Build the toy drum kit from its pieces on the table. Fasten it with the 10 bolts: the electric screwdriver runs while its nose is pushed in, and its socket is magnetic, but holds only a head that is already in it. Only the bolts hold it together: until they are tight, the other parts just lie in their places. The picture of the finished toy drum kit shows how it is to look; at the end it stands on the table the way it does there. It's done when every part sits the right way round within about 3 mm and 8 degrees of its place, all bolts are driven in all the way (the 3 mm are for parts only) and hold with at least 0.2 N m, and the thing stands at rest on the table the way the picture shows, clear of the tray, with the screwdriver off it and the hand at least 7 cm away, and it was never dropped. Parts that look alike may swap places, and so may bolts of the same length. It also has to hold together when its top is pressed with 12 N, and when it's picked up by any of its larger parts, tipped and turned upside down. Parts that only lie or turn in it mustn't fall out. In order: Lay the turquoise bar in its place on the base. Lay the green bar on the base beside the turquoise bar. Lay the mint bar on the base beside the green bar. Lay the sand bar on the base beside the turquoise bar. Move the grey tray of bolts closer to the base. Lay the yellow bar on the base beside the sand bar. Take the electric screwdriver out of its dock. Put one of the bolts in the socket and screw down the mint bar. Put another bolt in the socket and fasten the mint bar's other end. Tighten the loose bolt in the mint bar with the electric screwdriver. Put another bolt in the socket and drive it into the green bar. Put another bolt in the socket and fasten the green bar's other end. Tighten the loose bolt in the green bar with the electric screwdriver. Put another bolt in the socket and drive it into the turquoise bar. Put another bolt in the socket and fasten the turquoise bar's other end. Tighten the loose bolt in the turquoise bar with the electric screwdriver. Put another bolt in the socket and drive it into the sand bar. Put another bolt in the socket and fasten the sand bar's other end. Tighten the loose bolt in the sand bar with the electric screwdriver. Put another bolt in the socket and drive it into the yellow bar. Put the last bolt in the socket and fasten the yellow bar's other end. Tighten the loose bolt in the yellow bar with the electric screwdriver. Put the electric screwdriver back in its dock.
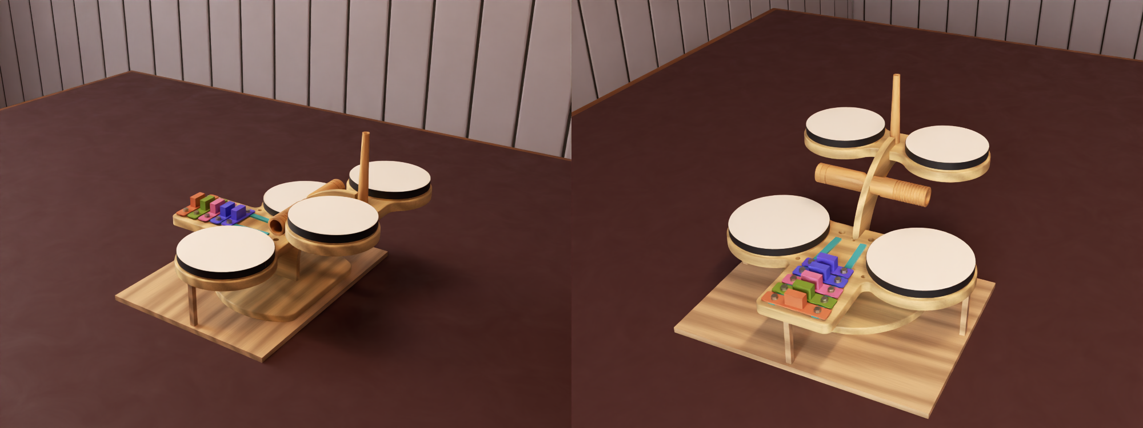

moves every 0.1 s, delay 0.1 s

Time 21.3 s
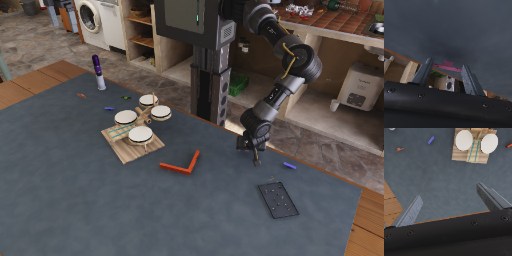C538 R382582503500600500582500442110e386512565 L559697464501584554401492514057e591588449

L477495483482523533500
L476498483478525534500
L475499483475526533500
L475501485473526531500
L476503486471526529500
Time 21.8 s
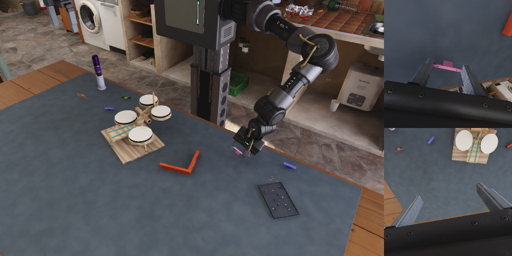C538 R382582503500600500582500442110e386512565 L547695456470591529432458561057e606584457

L477505488469525527500e516504513
L477506489467524526500
L479505491468522522500
L483506493470518518500
L487506495477512512500
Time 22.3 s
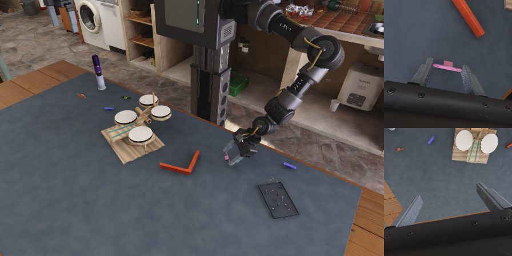C538 R382582503500600500582500442110e385512565 L536697450439579502481483597057e610589461

L492507498485507508500
L496508499493504504500
L499511500497502501514
L499508500
L500504500500500500500
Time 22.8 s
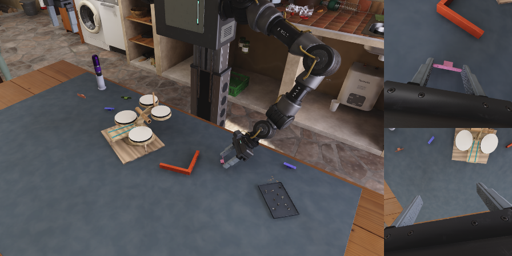C538 R382582503500600500582500442110e385512565 L533701449431573494492500600057e608594461

hold
hold
hold
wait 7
L500499500
L500495501500500497500
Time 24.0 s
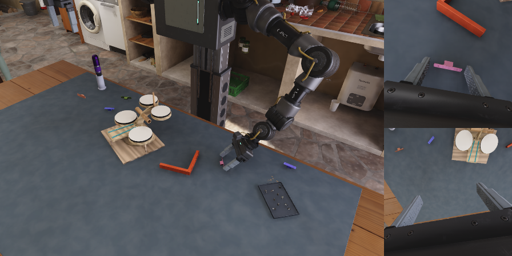C538 R382582503500600500582500442110e385512565 L533702449431572494491500600071e608594461

L500490500501500492496
L499488500501500487500
L499488500502500482492
L500492500502500478500e486485486
L500495500502500476493
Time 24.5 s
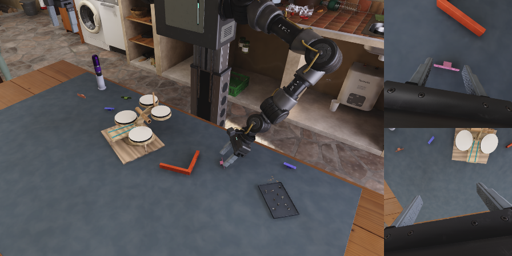C538 R382582503500600500582500442110e385512565 L533697449450587496491500600061e607587458

L500498500503500475500
L500499500503500475494
L500499500502500475500
L500499500502500474495e440496473
L501499499502500476500
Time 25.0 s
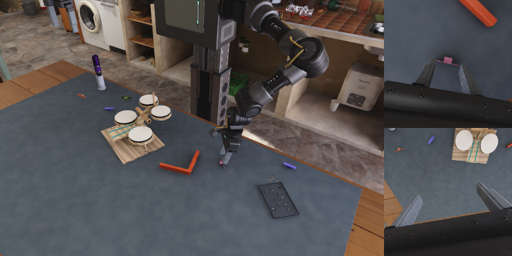C538 R382582503500600500582500442110e385512565 L533696449490599499491500600043e586585447

L501499499502500479500
L501499500502500484500
L500500501501500488500
hold
L500500501500500497503
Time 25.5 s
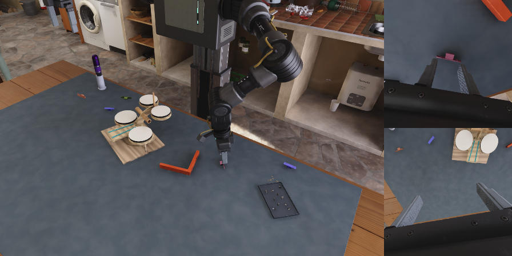C538 R382582503500600500582500442110e385512565 L533696449515599501491500600043e567585442

hold
hold
L500500500500500500495
hold
hold
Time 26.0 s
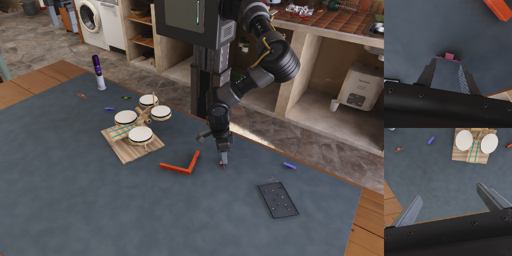C538 R382582503500600500582500442110e385512565 L533696449516599501491500600046e567585442

hold
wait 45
L499501500500500499497
L497504500500500496507
L494507500501500492504
L492509500501500489500
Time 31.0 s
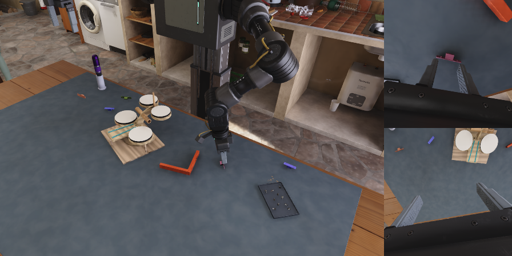C538 R382582503500600500582500442110e385512565 L533697449519598502491500600041e561587441

L491510500501501489500
L493510500501501491505
L497510500500500494500
L503511501500500497500
L505509501
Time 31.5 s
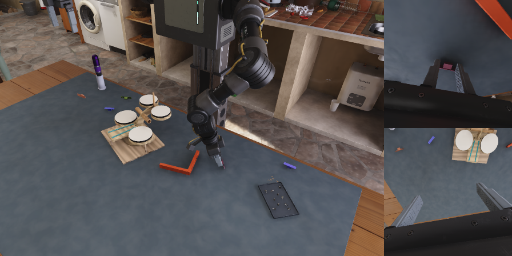C538 R382582503500600500582500442110e385512565 L530702449533594503492500600032e547592442

hold
hold
L500500500500500500495
hold
hold
